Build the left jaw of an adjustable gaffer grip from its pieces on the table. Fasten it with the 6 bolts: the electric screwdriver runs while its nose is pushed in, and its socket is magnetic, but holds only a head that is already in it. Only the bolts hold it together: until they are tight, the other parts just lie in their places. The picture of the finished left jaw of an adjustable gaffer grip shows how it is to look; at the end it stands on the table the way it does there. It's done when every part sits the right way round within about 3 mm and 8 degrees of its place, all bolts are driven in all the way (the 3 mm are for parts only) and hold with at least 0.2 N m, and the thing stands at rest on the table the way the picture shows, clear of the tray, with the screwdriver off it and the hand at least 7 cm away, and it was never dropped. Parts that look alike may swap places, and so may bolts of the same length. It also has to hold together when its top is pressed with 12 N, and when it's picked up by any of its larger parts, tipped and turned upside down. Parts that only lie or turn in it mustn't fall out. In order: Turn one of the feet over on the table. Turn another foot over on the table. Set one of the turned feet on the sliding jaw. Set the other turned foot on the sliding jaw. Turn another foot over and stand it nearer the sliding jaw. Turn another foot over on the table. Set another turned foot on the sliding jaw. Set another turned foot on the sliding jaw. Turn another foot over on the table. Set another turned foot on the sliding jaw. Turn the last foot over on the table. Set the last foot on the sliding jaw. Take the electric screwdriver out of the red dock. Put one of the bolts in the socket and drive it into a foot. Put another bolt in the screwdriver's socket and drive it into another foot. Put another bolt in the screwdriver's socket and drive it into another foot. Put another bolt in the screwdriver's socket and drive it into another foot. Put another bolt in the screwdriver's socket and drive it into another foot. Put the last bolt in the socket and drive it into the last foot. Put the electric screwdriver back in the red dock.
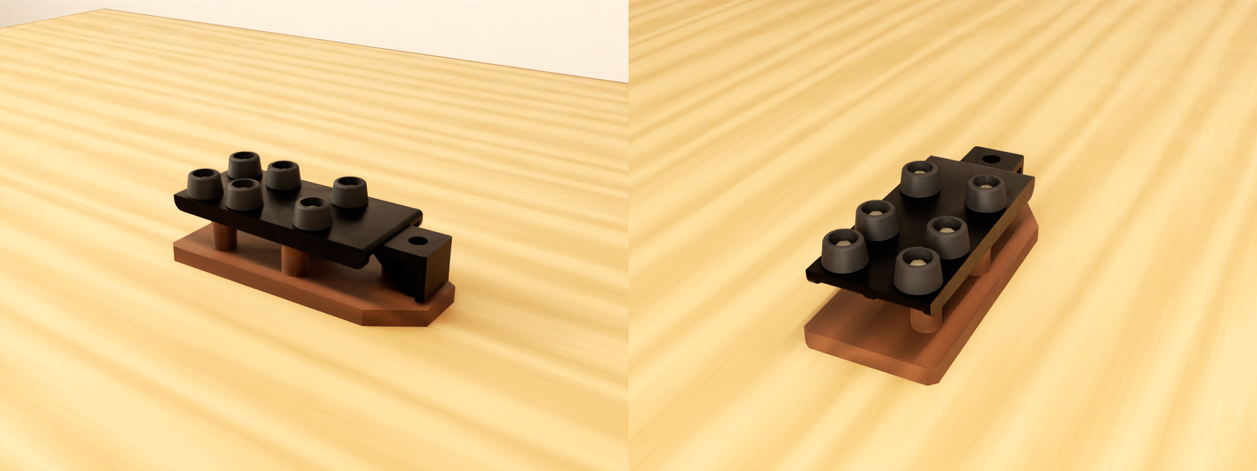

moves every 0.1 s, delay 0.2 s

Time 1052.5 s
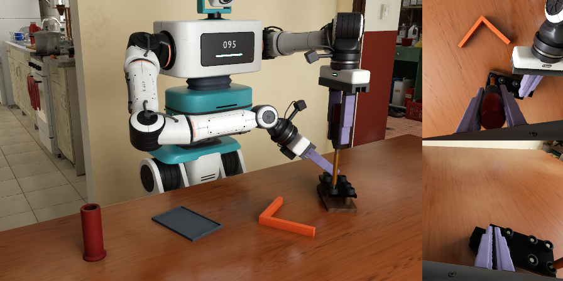C517 R586608523578562510514499401004e461569497 L576576495501600500466501594032e594520567

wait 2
L500501500
L500502500
L501502500
L501502500
hold
L500502499
hold
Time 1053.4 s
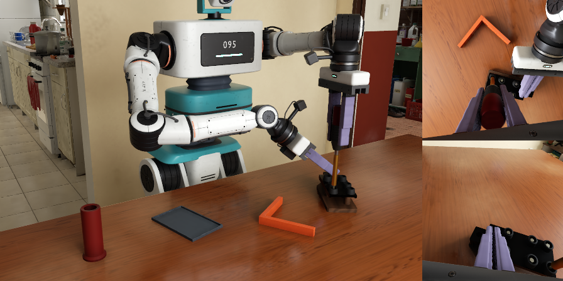C517 R586608523578562510514499401004e461569497 L576577495501600500466500594032e594520568

L500501500
hold
L501501500
hold
L502501500
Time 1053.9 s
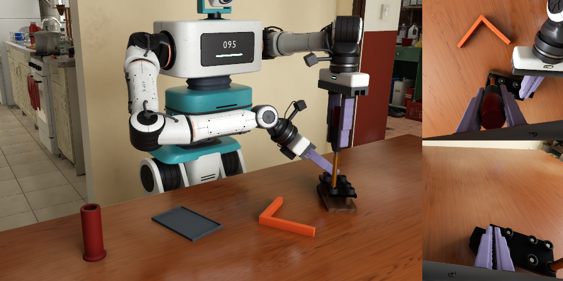C517 R586608523578562510514499401004e461569497 L576578495501600500466501594032e594521568

L501501500
hold
L500502499
hold
L500502500
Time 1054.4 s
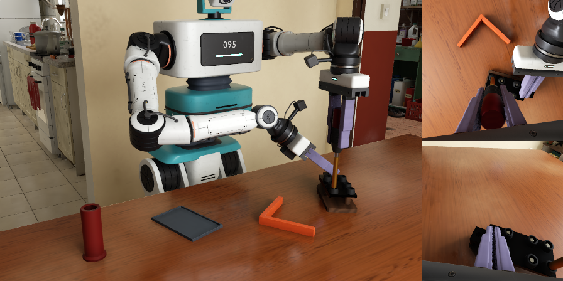C517 R586608523578562510514499401004e461569497 L576579495501600500466501594032e594521568

L501503500
hold
L501504500
L501505500
L501500499
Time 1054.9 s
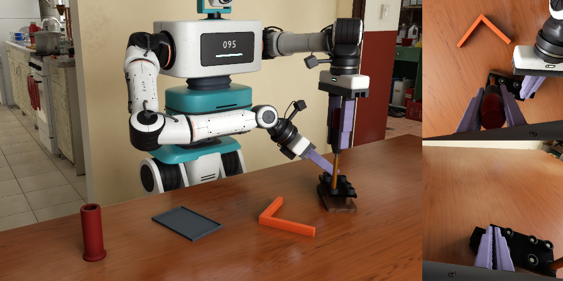C517 R586608523578562510514499401004e461569497 L576579495501600499466501594032e594521568

hold
hold
L500500500
hold
hold
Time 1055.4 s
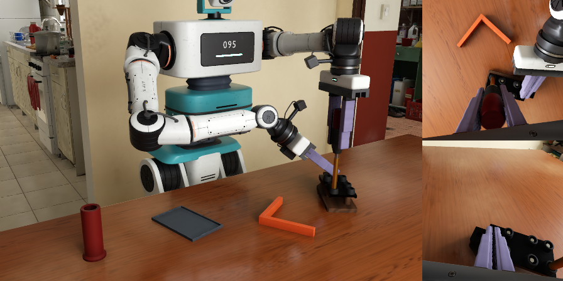C517 R586608523578562510514499401004e461569497 L577579495501600500466501594032e594521568

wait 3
L501500500
L501501501
hold
hold
L499500500
